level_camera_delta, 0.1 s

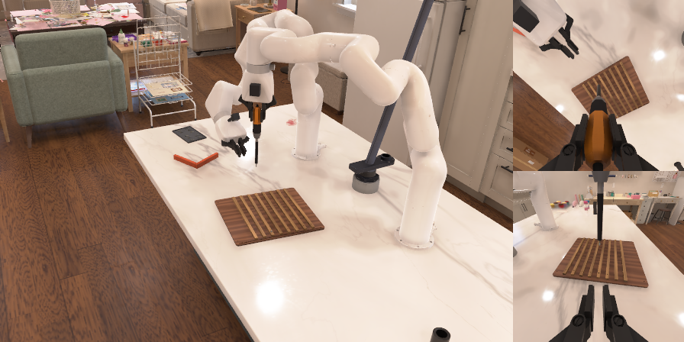R -41 847 1671, 42 36 -83, -89 0 -46, 11. L 18 650 1549, 0 100 -1, 98 0 -20, 27. Camera 1740, 1 49 87, 100 -2 0

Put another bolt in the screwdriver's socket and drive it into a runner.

R499501504500500500500 L513505460500500500475
